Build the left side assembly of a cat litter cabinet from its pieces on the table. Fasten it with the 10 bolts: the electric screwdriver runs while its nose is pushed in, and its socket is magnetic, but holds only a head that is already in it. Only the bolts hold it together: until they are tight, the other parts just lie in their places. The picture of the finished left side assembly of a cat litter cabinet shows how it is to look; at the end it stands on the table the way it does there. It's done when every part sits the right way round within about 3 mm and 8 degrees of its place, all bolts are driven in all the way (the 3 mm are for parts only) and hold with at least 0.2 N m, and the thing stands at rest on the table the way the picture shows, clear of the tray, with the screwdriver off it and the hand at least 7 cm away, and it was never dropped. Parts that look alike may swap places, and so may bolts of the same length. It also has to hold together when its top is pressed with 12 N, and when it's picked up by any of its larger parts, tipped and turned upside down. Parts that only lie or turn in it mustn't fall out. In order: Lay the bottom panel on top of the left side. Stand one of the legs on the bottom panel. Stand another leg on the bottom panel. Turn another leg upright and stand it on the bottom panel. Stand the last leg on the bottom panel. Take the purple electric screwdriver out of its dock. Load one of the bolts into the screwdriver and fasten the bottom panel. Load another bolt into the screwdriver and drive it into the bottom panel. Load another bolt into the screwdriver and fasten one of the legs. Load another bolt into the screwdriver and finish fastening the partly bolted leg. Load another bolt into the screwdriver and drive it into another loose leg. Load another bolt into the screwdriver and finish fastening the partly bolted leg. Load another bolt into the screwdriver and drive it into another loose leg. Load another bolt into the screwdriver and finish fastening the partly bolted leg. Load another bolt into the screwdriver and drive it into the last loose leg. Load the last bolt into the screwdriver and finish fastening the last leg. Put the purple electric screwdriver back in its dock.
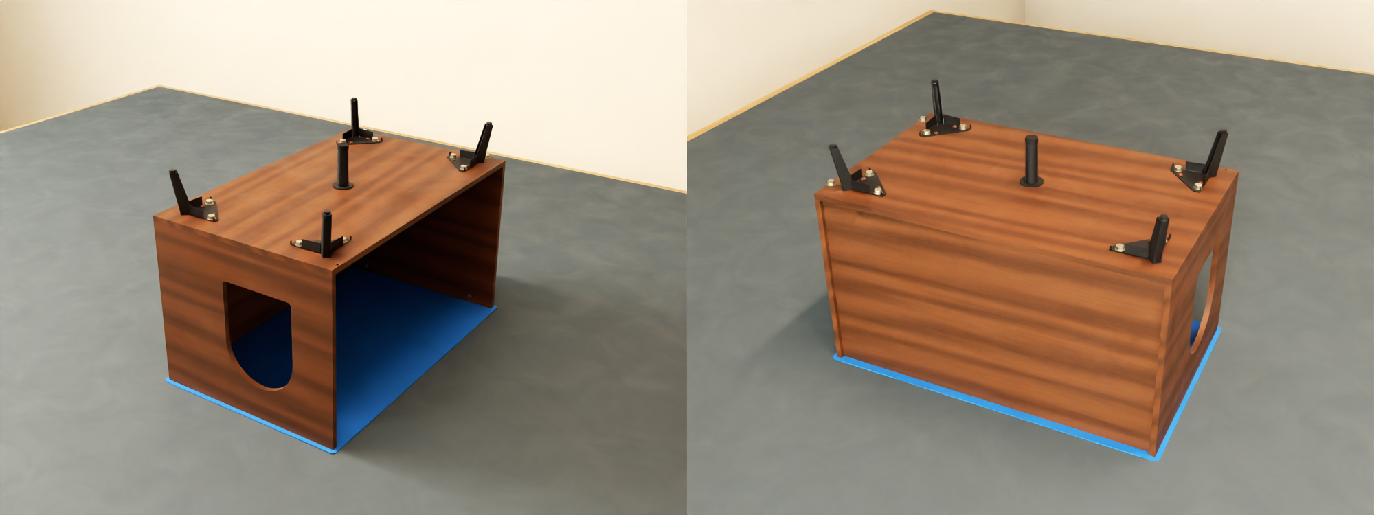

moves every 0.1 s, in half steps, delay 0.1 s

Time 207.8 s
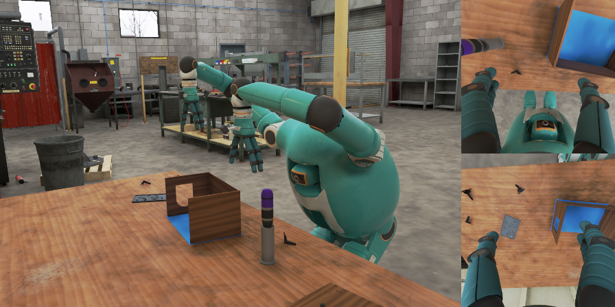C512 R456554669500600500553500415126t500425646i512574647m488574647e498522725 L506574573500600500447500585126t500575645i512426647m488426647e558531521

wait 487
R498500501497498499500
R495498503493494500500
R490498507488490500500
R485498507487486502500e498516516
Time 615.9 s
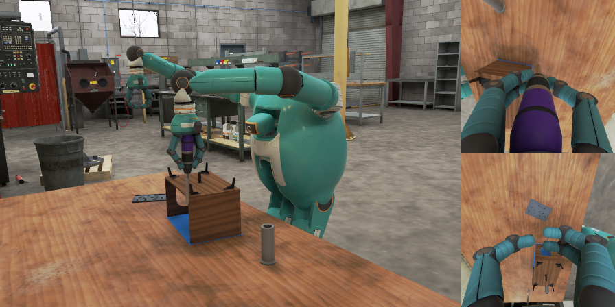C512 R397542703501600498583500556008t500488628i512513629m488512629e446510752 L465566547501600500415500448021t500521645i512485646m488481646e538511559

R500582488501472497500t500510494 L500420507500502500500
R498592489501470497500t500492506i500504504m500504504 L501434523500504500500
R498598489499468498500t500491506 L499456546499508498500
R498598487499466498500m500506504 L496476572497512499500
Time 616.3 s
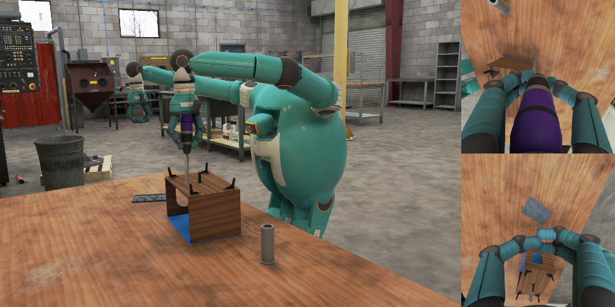C512 R397560700503600499570499571000t500493626i512508628m488507628e445517754 L465552551500600500414500449021t500521645i512485646m488481646e538504562

R497600485499466498500e494534494 L495490591497516499500
R497600485499468498500 L493496600499518498500
R497598485499468498500 L493496603499520498500
R497602488499468498500 L494500604499520498500
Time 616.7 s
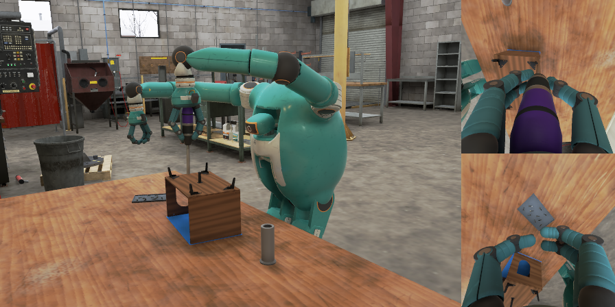C512 R397581697505600499550498586007t500488629i512511631m488511631e444524753 L464550570501600498408500460021t500521645i512485646m488481646e537501564

R497600488499468498500 L495498606500518500500
R498596489499468498500 L495500606499518498500i500518491m500528488
R500596488499468498500 L495500606499520498500i500515493m500529487
R498596489499470498500 L493498607499520498500
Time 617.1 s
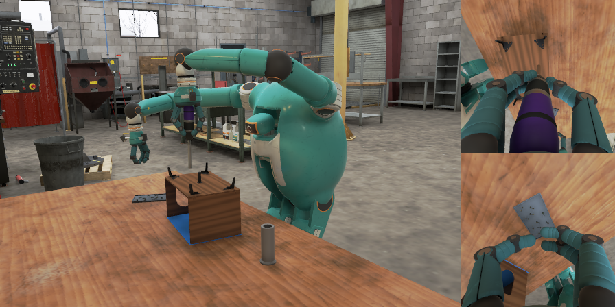C512 R396602694507600500528498596007t500488629i512511631m488511631e443534749 L462550592502600496404500474018t500520644i512490645m488480646e532499569

R498592489500474500500 L495496606499518498500e465484545
R497582492498480501500 L495498606499518498500
R498574497500488500500 L494500604499520498500
R496566498500494500500 L494500604499520498500
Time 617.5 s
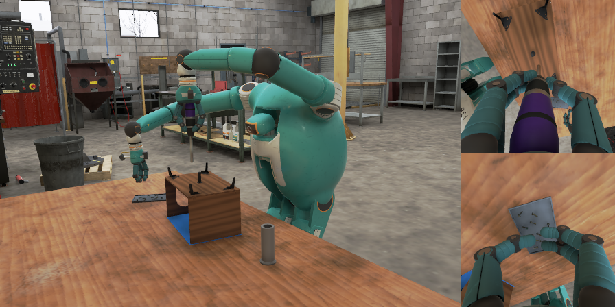C512 R396622692508600501511498599007t500488629i512511631m488511631e442544744 L461550615502600494401501488018t500520644i512490645m488480646e525497578

R498558497500496500500 L494500601499518498500
R499546496 L495500599500518500500
R501530497 L495498584500516500500
L496498564500510500500
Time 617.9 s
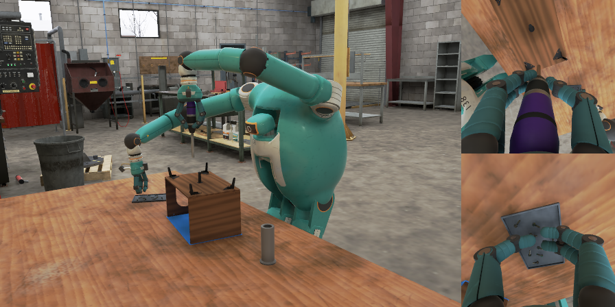C512 R395633692509600501508498600007t500488629i512511631m488511631e443551739 L460550637502600493400502502018t500520644i512490645m488480646e516496591

L497496540500506500500i500514493
hold
hold
Lm500530486
